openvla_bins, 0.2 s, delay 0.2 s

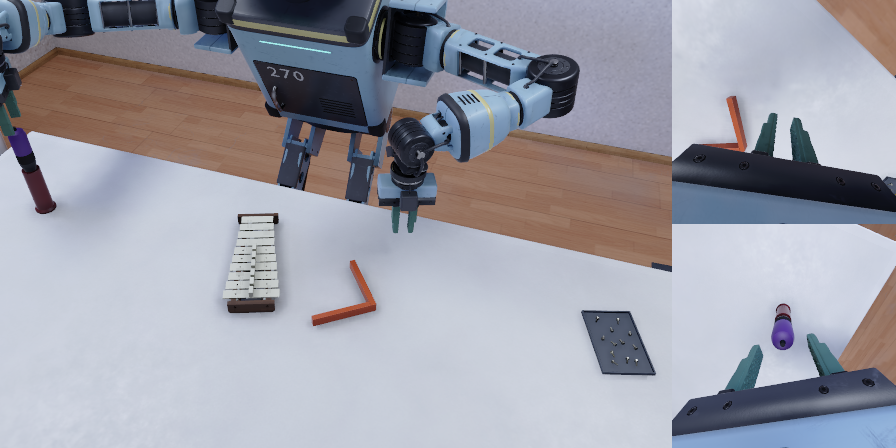R -694 -221 1334, 0 74 67, -19 -65 73, 62. L 138 4 1291, 0 75 67, 100 -2 3, 20. Base. Camera 965, 0 -75 -67

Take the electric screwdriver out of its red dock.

127 144 143 128 128 128 145 128 128 128 128 128 128 46 128 128 128
